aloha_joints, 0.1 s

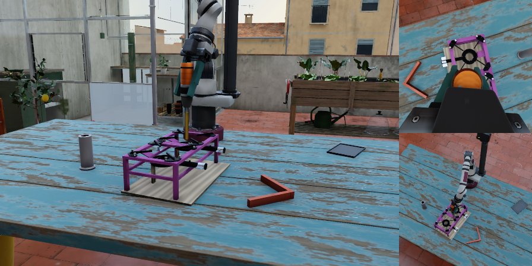R joints -16 20 94 -38 55 39, 482 68 254, 41 -18 -89, -40 -91 0, 35. Camera 1343 339 364, -94 -25 -24, -26 97 1
[-0.284, 0.355, 1.646, -0.658, 0.953, 0.678, 0.43]

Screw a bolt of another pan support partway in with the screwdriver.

[-0.298, 0.348, 1.671, -0.666, 0.938, 0.708, 0.00]
